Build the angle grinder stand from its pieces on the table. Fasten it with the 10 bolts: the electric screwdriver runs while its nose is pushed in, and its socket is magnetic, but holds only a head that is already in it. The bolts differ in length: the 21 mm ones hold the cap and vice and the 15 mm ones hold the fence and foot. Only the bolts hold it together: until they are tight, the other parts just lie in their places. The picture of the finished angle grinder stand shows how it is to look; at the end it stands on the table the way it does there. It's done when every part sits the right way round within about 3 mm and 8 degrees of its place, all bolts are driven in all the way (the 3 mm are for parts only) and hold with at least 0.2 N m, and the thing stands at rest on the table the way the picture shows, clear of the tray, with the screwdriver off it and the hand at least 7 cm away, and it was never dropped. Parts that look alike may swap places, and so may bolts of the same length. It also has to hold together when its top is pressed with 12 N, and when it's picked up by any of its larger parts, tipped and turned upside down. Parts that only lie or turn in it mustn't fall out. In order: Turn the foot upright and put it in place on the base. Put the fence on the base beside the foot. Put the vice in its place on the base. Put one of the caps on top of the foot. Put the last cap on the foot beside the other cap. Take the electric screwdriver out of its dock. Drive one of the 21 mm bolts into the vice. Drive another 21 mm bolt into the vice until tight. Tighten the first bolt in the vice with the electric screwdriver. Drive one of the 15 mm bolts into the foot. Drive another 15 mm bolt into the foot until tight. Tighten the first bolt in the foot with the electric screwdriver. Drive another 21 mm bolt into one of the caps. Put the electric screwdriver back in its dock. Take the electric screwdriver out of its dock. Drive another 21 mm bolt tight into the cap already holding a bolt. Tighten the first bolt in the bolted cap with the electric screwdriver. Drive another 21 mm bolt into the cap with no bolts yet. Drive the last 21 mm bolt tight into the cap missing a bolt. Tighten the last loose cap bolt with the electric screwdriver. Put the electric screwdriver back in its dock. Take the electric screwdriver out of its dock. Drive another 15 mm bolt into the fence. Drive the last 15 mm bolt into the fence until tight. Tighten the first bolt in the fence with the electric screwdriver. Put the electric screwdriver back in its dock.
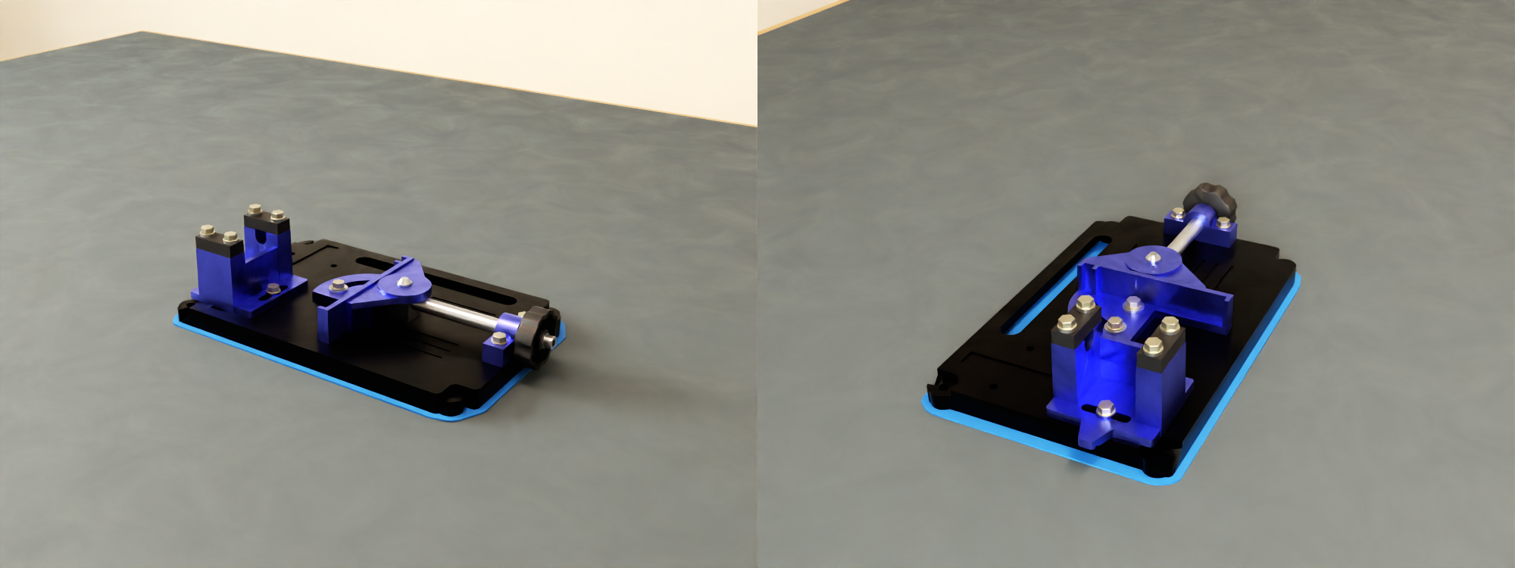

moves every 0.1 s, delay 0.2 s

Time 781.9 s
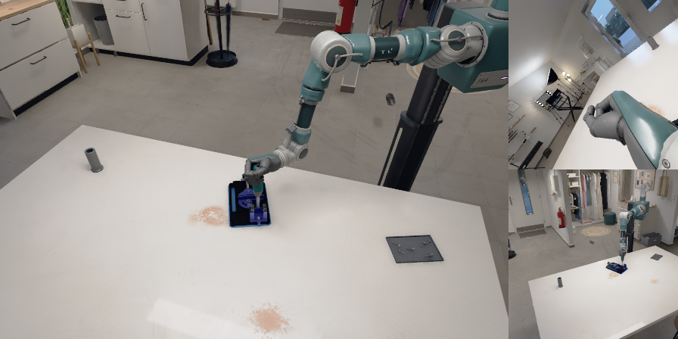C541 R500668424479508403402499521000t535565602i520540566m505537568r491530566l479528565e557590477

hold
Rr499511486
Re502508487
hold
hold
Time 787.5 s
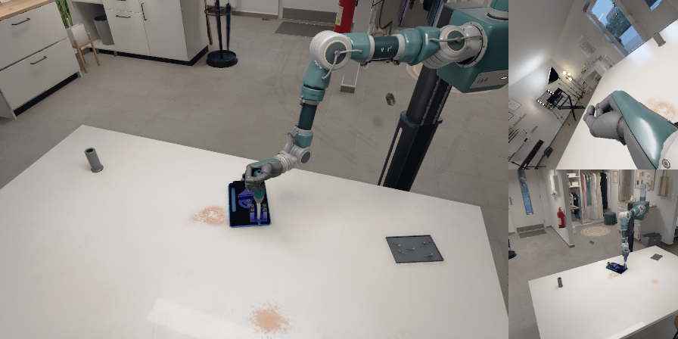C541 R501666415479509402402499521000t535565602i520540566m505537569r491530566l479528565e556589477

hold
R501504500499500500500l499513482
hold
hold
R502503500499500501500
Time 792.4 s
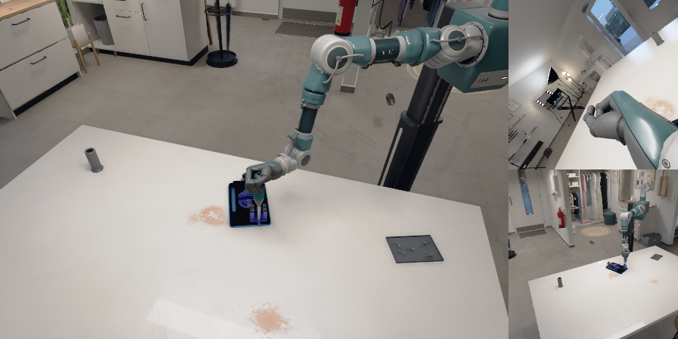C541 R501668415479508403402499521000t535565602i520540566m505537568r491530566l479528565e557591475

hold
hold
hold
Rl499513482
hold
hold
hold
Rr499511485
hold
hold
hold
hold
hold
hold
hold
hold
hold
hold
hold
hold
Rl499513483
hold
hold
hold
hold
Ri499506491
Rl498512482
hold
hold
hold
Rm499506487
hold
hold
hold
hold
Rl499513482
hold
hold
Rm500505487
hold
hold
hold
hold
hold
hold
hold
Rr498511485
hold
hold
hold
hold
hold
Rl498512482
hold
hold
hold
hold
hold
Rm500505487
Rr499511486
Rl499513482
hold
hold
hold
hold
hold
hold
hold
hold
hold
Rr499511485
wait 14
Rl498512482
hold
hold
hold
hold
hold
hold
Rl499513482
hold
hold
hold
hold
hold
hold
hold
hold
hold
hold
hold
hold
hold
Rl498512482
hold
hold
Rr498510485
Ri499506492
hold
hold
R502500500
R502495500501500500500l499513482
R502489500501499500500
R503484499501498499500
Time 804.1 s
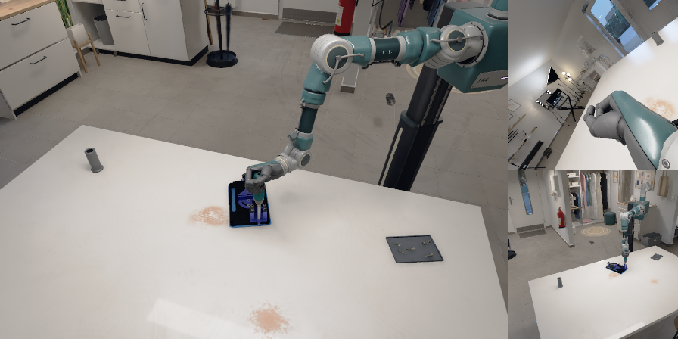C541 R501667415479509403402500521000t535565602i520540566m505537568r491530566l479528566e557590476

R508480497502496497500
R516482492503492493500
R524486487505488490500r499511485
R531490485506486487500
R536490486507486487500i499506491
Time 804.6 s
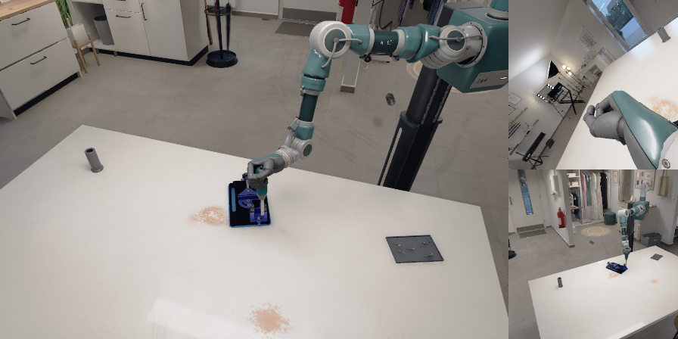C541 R506660411490513401401507511000t535565602i520540566m505537569r491530566l479529566e556581484

R540493486508485488500
R543495487508485488500
R545497488508485489500r499511485
R548498489508485489500
R551499490509484490500m501505487
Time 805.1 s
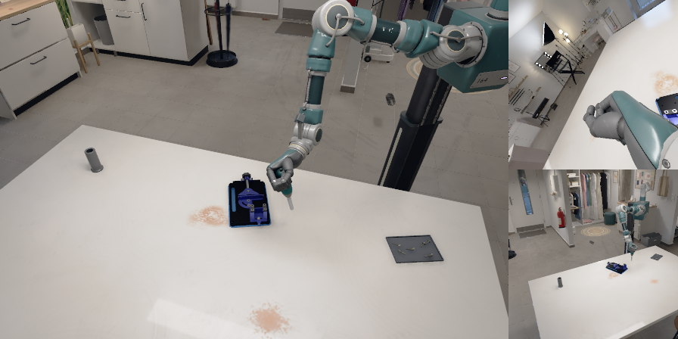C541 R527658405517524404405528490000t535565602i520540566m505537569r491530566l479529566e558571491

R553500492509484490500l499512481
R554501495509485491500
R554502498509485491500
R553500499510485492500
R553500500510485493500
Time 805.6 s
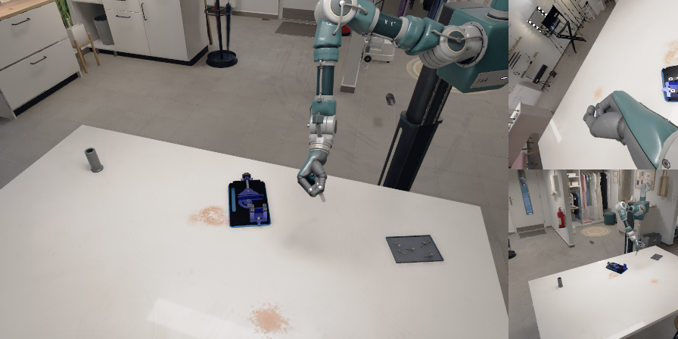C541 R554659401545531417416546471000t535565602i520540566m506537568r491530566l479528565e560566494

R554500501510485494500r500511485
R554501503509484495500m500505487e499504505
R554501504509484495500
R554502506510485496500
R555503507510485497500
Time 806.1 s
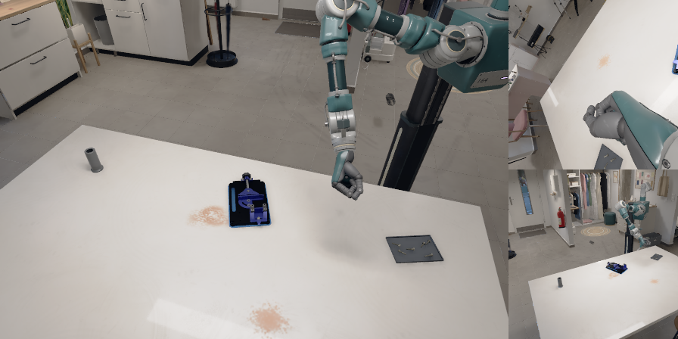C541 R581660403568536437431559459000t535565602i520540566m506537568r492530566l479528565e560565496

R555503509510484498500e497511498
R555503510510483499500r499511485
R554503512510483500500m499505487e497508488
R553505513510483501500l498512482
R552506513509483502500
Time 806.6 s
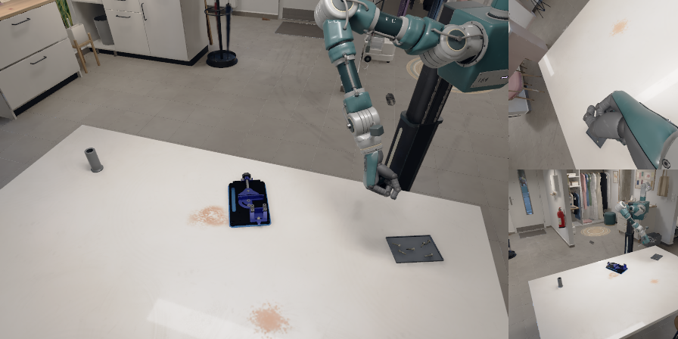C541 R607662409584542464445569452000t535565602i520540566m506537568r491530566l479528565e559567492

R552509513509482503500
R549510513509482505500r498511486
R545510513508482506500i500506491
R542511513506483508500l499513482
R539512511505483509500
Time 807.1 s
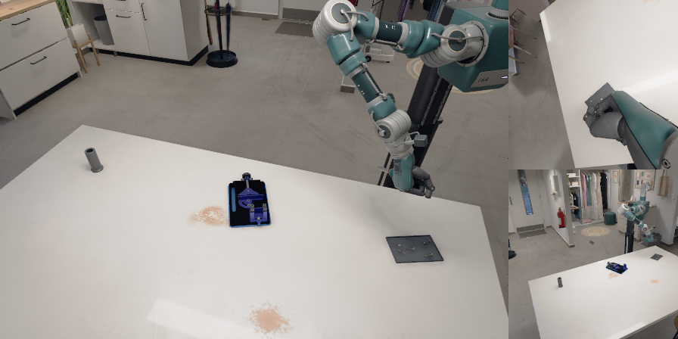C541 R629666416587549494456573448000t535565602i520540566m505537568r491530566l479528565e558573484

R536514508504483511500
R532516504502484512500m500506487
R529517500500485513500
R526519496498486514500
R524520490497487515500r499511486
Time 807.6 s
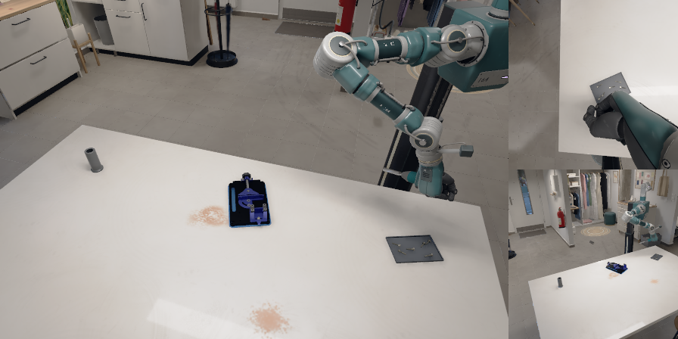C541 R648675420574563523460568439000t535565602i520540566m505537568r491530566l479528565e559594467

R521521485495489516500
R520521480492490516500
R519522477490491516500
R518522473489493515500
R517522470487495515500
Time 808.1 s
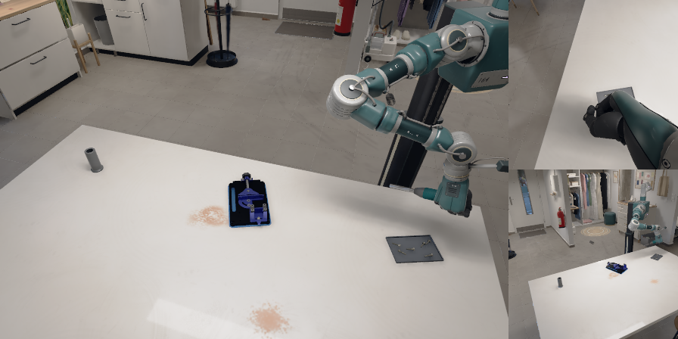C541 R657687411550582527459550424000t535565602i520540566m505537568r491530566l479528565e569616450

R516521468485496514500
R515521466484497513500
R512521465483499511500m501505487
R508522466482501510500
R504522470483502509500e521519492
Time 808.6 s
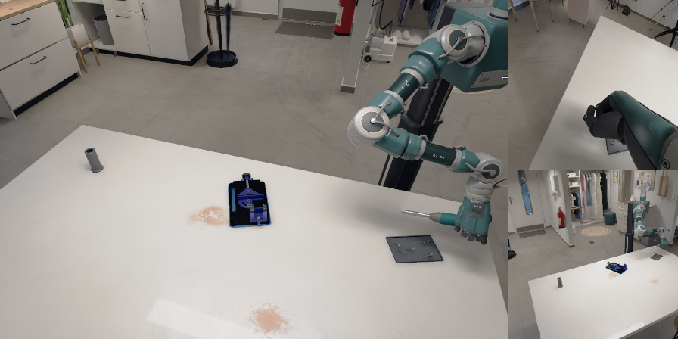C541 R664698394530595507456521412000t535565602i520540565m506537568r491530566l479528565e584631440

R501522475484502507500
R499521480487502505500
R497520488491502504500m500505487
R497518494495501503500
R498516498
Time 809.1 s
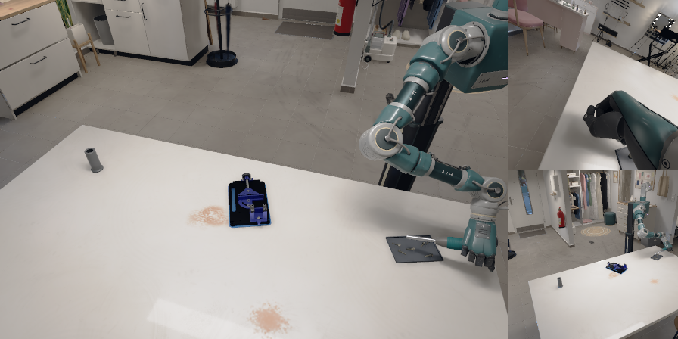C541 R665710380520597483453495412000t535565602i520540565m506537568r491530566l479528565e593640438

R499511499m499505487
Ri499506492
R501500501
hold
R500499502500500501500
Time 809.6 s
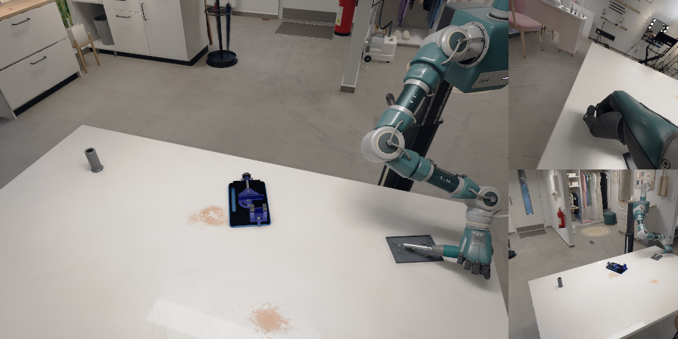C541 R664715379519596482452493412000t535565602i520540565m505537568r491530566l479528565e594642439

R500498501l499513483
hold
hold
hold
hold
hold
hold
hold
Rm500505488
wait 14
Rm501505487
hold
hold
Rl498512483
hold
Rm500505488r499511486
hold
hold
hold
hold
Rm499505488
Rl499513483
hold
R500499501
R499500501
R499502501e500499498
R500503501i499506493
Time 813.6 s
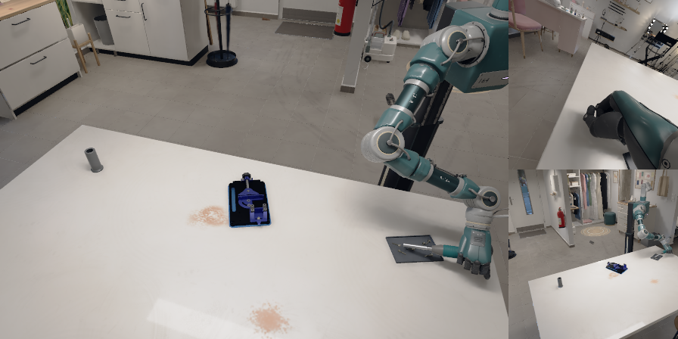C541 R664715379519596481453492412000t535565602i520540565m505537568r491530566l479529565e594642439

R500502501
R500501502
R500501502m500505487
hold
R501501501
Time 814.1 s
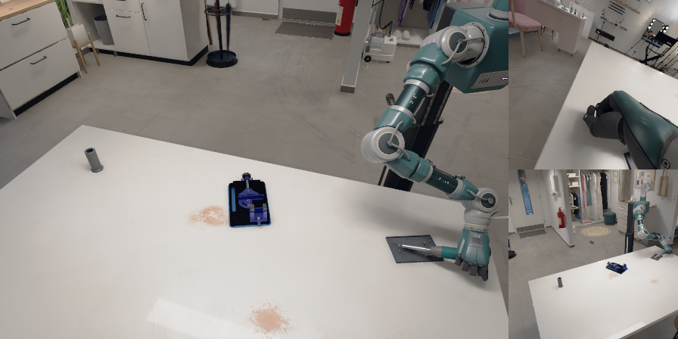C541 R663717379519596481452492412000t535565602i520540566m505537568r491530566l479529565e594643439

R501501501
R500502501
R500501501
R500501501
R501501501
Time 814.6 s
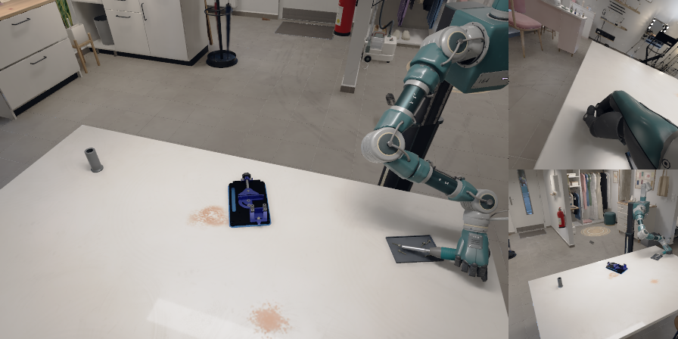C541 R664718379519596481453492412000t535565602i520540566m505537568r491530566l479529565e594643439

R501498501m501505487
hold
R500497501
Ri500506492
hold
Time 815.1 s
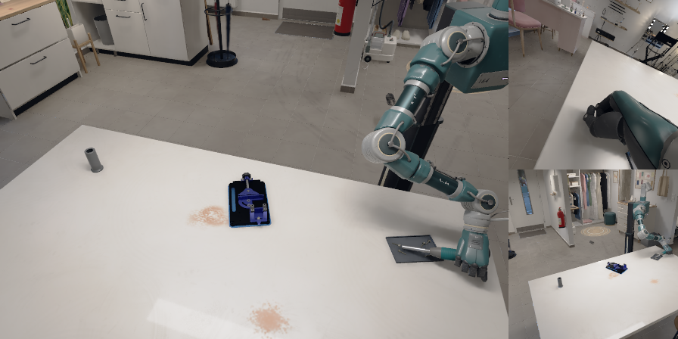C541 R664718379519596482453492412000t535565602i520540566m506537568r491530566l479529565e595643439

hold
Rt499500500m500505487l498512482
hold
hold
hold
hold
Ri499506492m499505487l499512482
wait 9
Rl499513482
Rm500505487
hold
hold
hold
hold
hold
hold
hold
hold
Rl499513483
hold
hold
Rm501505487
hold
hold
R500498502
R499498502
R498498502r498510486
R498498502m500505488
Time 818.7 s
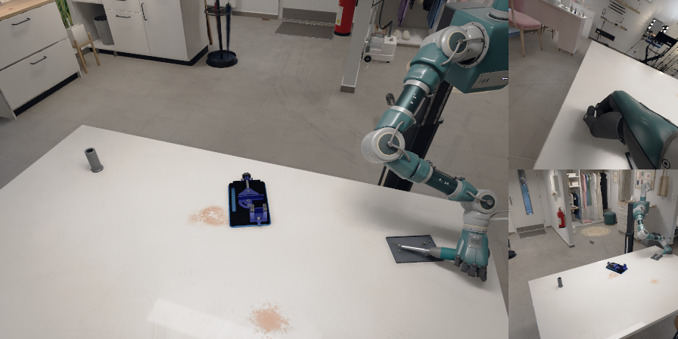C541 R663718379519596481453492412000t535565602i520540566m506537568r491530566l479529565e594643439

R498499504
hold
R499499504
R500499504l498512482
R499499505
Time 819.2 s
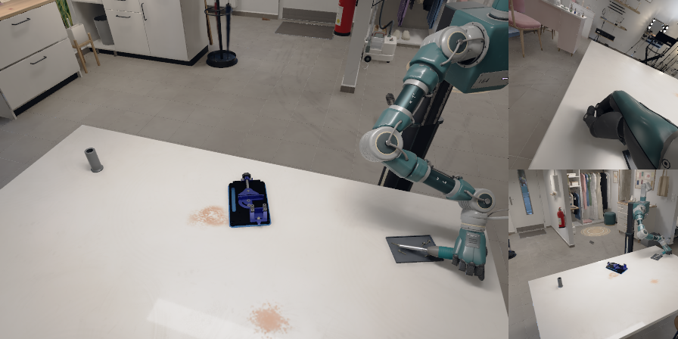C541 R662718380519596481453492412000t535565602i520540566m506537568r491530566l479529565e593643440

R499499505m499505487
R498499504r499511486
R498499503
R498499502
R495499497500504500500
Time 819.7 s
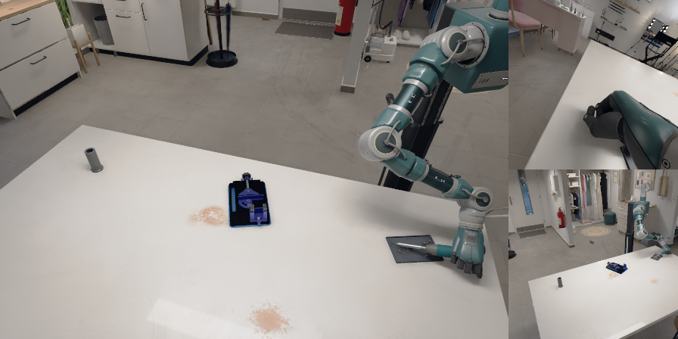C541 R661718382519596481453492412000t535565602i520540566m505537568r491530566l479528565e592643441

R489499487500510500500i500506491l499513483
R484499479500516501500m500505487
R480498477500518501500r500511486
R478499479500518500500
R475498481499518500500e505499495
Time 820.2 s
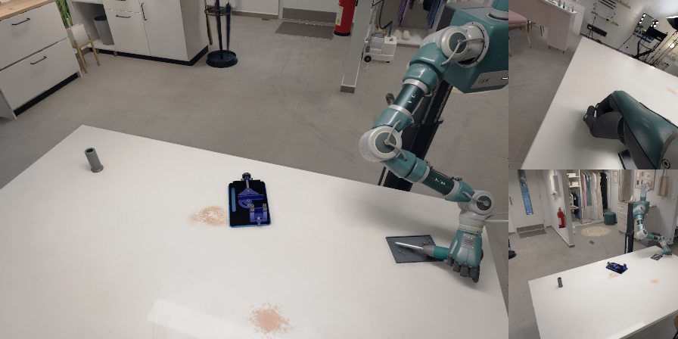C541 R656718376515597479440492421000t535565602i520540566m505537568r491530566l479529565e595644440

R478498485499516500500
R487498491499510500500
R495499497500504500500
R499499500r499510486
hold
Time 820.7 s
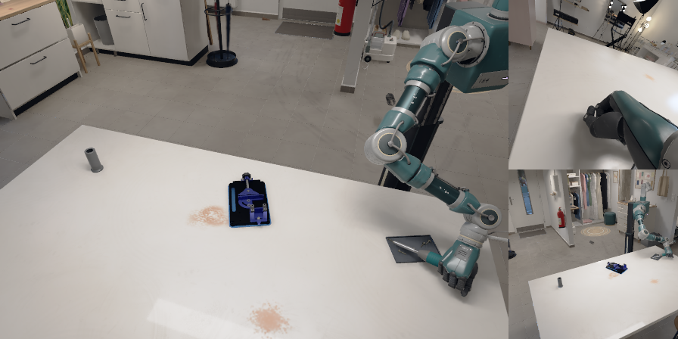C541 R646718368510596476422492438000t535565602i520540566m505537568r492530566l479529565e596644438

hold
hold
hold
Rr498510486
Rm500505487
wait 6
R501498502
Rr499510485
R500498503
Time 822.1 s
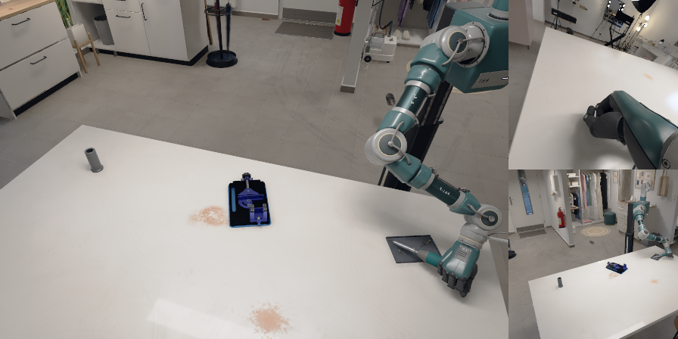C541 R646718368510597476422492438000t535565602i520540566m505537568r491530566l479529565e596644438

hold
R499499502
R500499502
R499500502l499513482
R499500503
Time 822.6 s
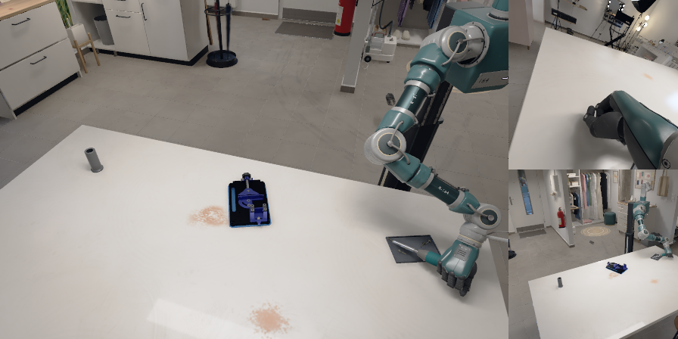C541 R645718368510596475422492438000t535565602i520540566m505537568r491530566l479529565e596644439

R500498501
R501498501r499511486
hold
hold
hold
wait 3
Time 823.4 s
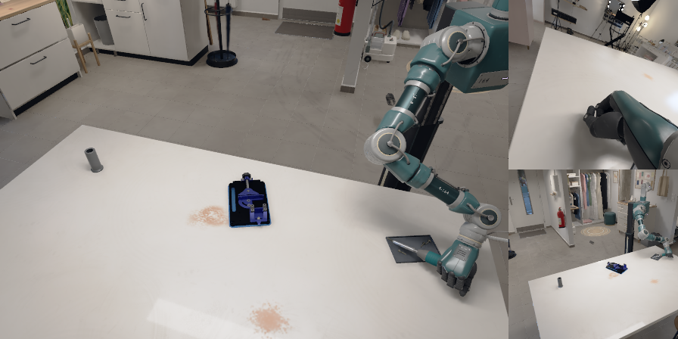C541 R646718368510596475422492438000t535565602i520540566m505537568r491530566l479529565e596644439

hold
hold
hold
hold
Ri499506492
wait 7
Rm501505488
hold
hold
hold
hold
Rm500505488
Rl498512483
hold
hold
hold
hold
Rm499505488
Rl499513483
R500499502
hold
R500500503
R502501504502499497500
R505501506506497492500
R507500508510495487500l499512482
R507499509512494485500m500505487
R507498508512493484500
R506498508512493484500
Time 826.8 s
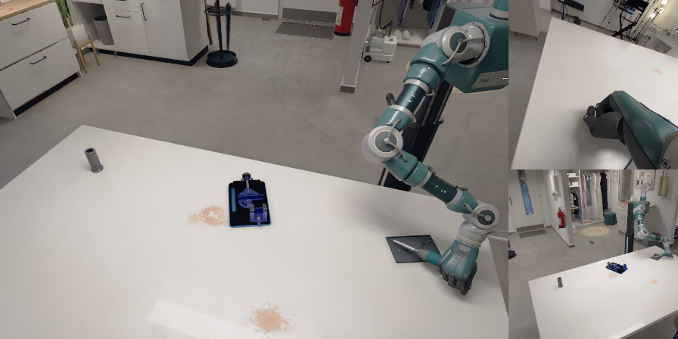C541 R649719371524596489426511434000t535565602i520540566m505537568r491530566l479529565e592641440

R506497508512493484500
R506496508512493484500
R505495508512493484500e489488500
R505494508512493484500
R504494508512493484500
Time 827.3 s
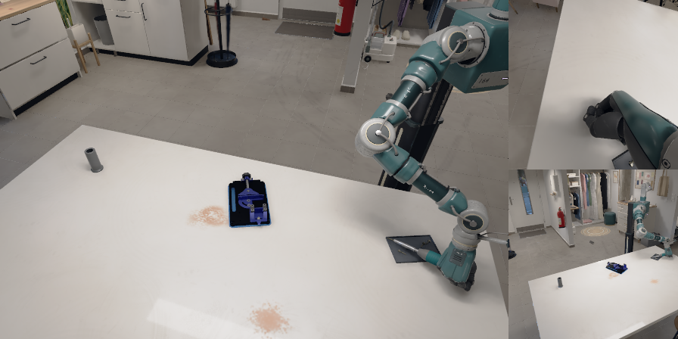C541 R653717376549586513441543432000t535565602i520540566m505537568r491530566l479528565e587637441

R503494508512493484500i500506492
R503493508512493485500
R503493507511492485500m500505487
R503492507511492484500
R503492507512493484500
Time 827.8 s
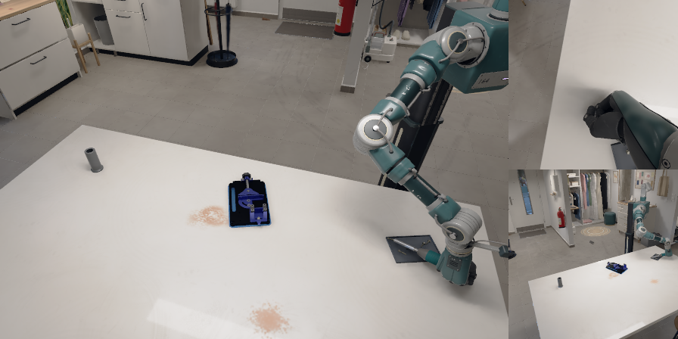C541 R656714380566566536464570438000t535565602i520540565m505537568r491530566l479528565e586635440

R503492506509494488500
R501495504503498495500
R499497501497501502500l499513483
R498497500495502505500
R500497499496502505500
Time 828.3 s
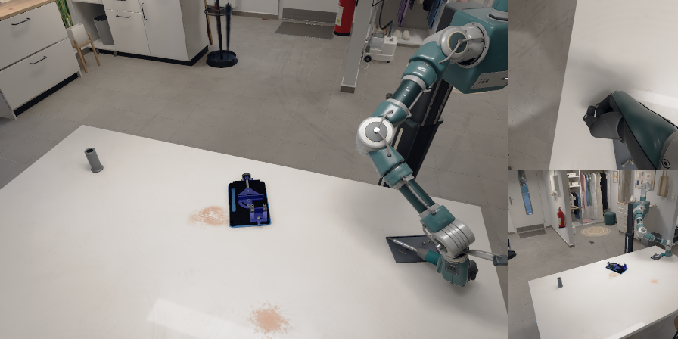C541 R657711382571552547478580444000t535565602i520540565m505537568r491530566l479528565e587636440

R502496496
R505493496499501501500
R505487500
R505484504
R504484505
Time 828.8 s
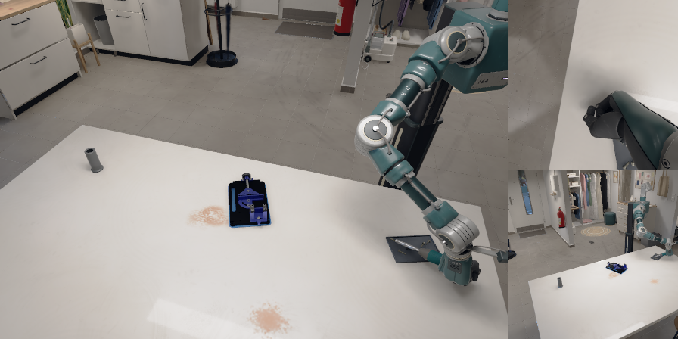C541 R658709380570556544474577442000t535565602i520540565m505537568r491530566l479529565e586634440

R505487505
R504490504
R503494503
R502496502
Rl498512483
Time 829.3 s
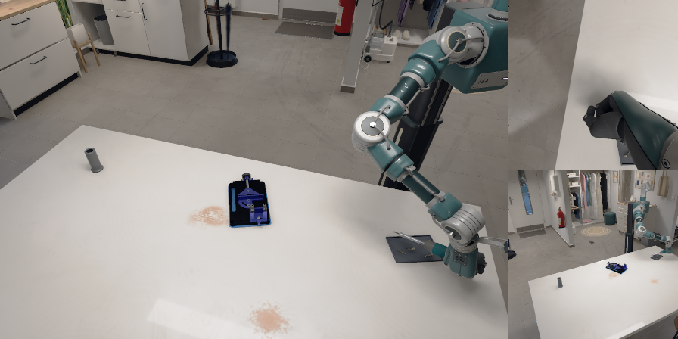C541 R659704382570556543474577442000t535565602i520540565m505537568r491530566l479529565e584632440

hold
R500499501500500502500
hold
hold
hold
hold
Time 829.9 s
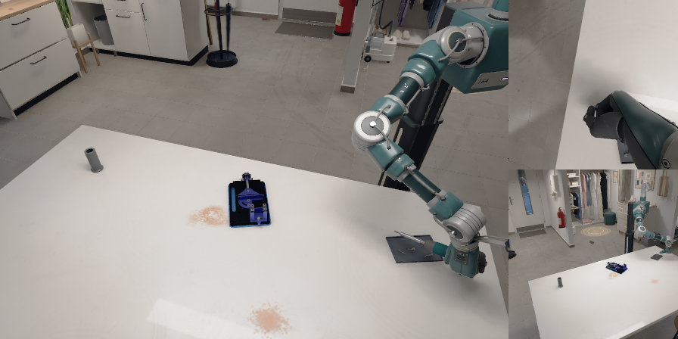C541 R660703382570557543474577442000t535565602i520540565m505537568r491530566l479528565e584632440

hold
hold
Rl499512482
hold
hold
hold
hold
hold
hold
hold
hold
hold
hold
hold
Rl499513482
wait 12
Rr498511486
hold
hold
hold
hold
Rm501505487
hold
Ri499506491
hold
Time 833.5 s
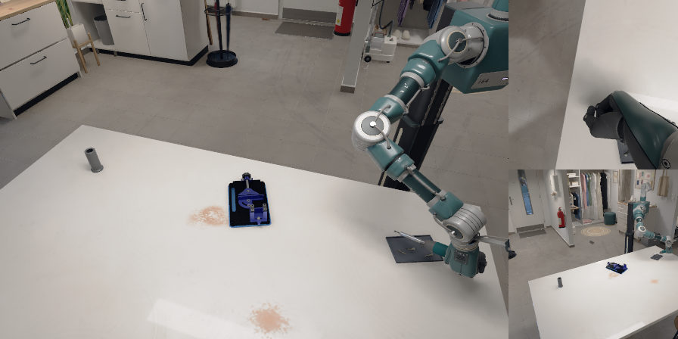C541 R660703382570557543474577442000t535565602i520540565m506537568r491530566l479529565e584632440

hold
Rm500505487
Rl499512483
hold
Rr499511486
Rl498512483
hold
Rl499512483
Ri500506492m499505487
hold
hold
hold
hold
hold
hold
hold
hold
hold
Rm500505487
hold
Rl499512482
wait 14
R501494501
R501488501
R498477501498501501500m501505488e491487501
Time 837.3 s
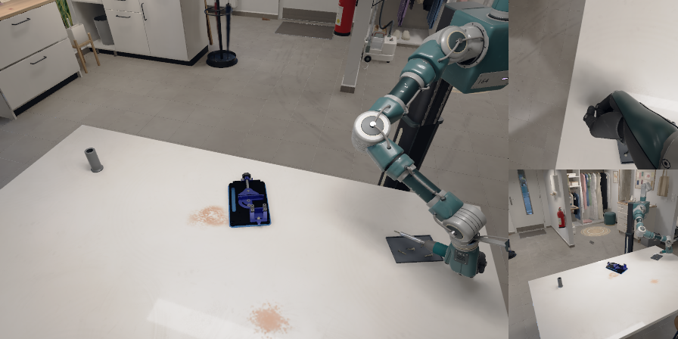C541 R660703382570557543474577442000t535565602i520540565m505537568r491530566l479528565e584632440

R493467502495502501500
R485458503491503501500
R478454503488504501500
R471454504487505500500l499513482
R465456504487506500500
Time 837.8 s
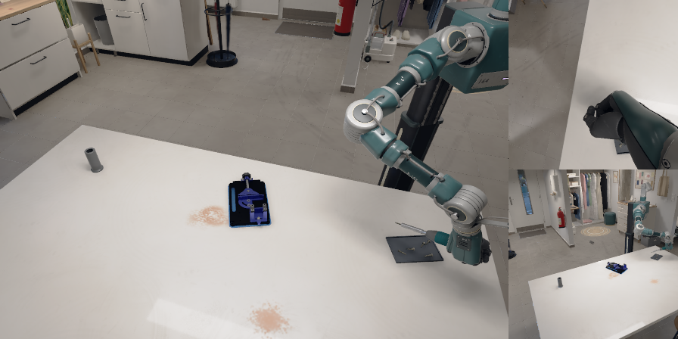C541 R654687382572561533471570434000t535565602i520540565m506537568r491530566l479528565e574622445

R461460506487507501500m500505487
R459463507487507501500
R457466509487507500500
R456468508487508500500m499505488
R454470509487509501500
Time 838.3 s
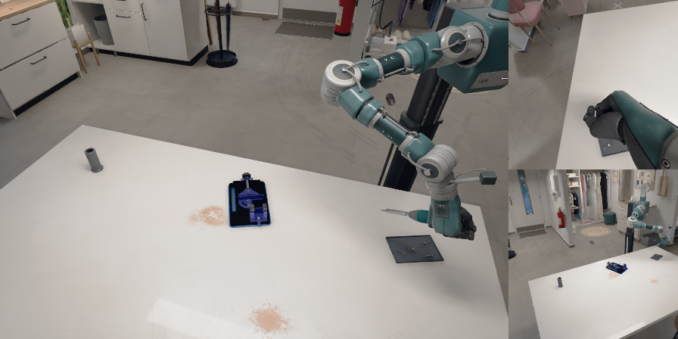C541 R635667384575566509463553424000t535565602i520540565m506537568r491530566l479529565e560599463

R452472509488509501500
R451474510488509501500e500451536
R451476510488509501500
R452477511487510501500
R452478512487511501500
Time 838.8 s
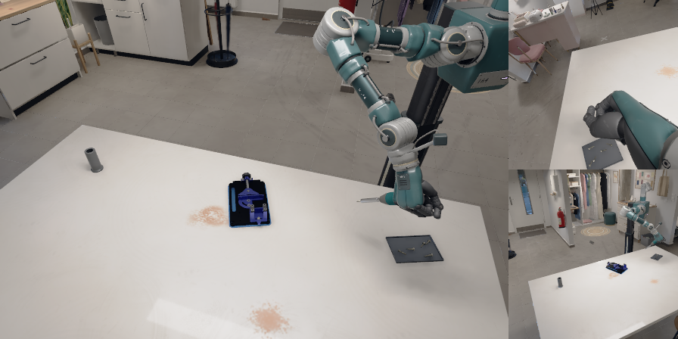C541 R610654387574565483451535420000t535565602i520540565m505537568r491530566l479529565e558573481

R453480514488511501500r499511486
R452482514488511501500
R451483514488512501500m500505487
R452483514488512501500
R451483514488513501500
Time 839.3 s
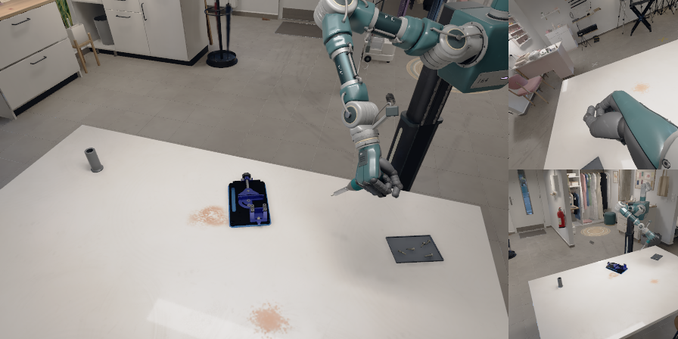C541 R584644392568558455436517425000t535565602i520540565m505537568r491530566l479529565e560569502

R450484513488514502500l499512483
R450486513489514501500
R450489514489514501500
R451491515489515501500
R451492515489516501500
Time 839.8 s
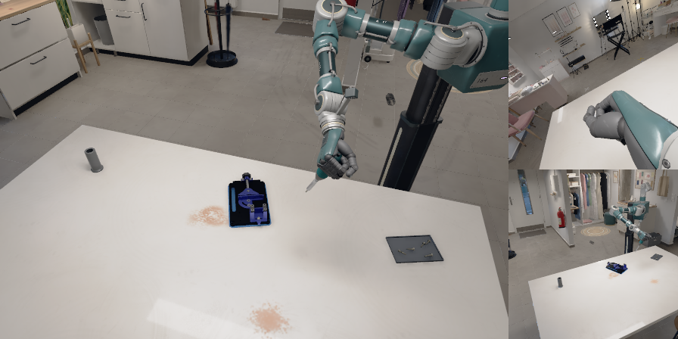C541 R557636398554546429420503440000t535565602i520540565m505537568r491530566l479529565e563583522

R452494516490516500500
R452497516490517500500i499506492
R453500515490517500500l498512483
R452501515491518500500
R453503515492518499500
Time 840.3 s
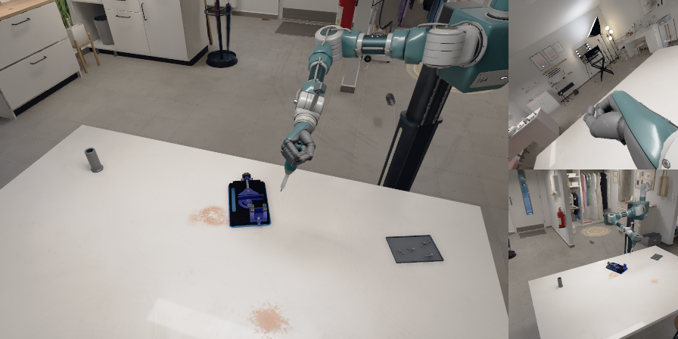C541 R531634406531529409406494466000t535565602i520540565m505537568r491530566l479528565e571613533

R455507515492519499500
R459510513493518499500
R464512511494517498500e515539478
R470513510495516498500l499513483e506519484
R476514509496515498500e502509489
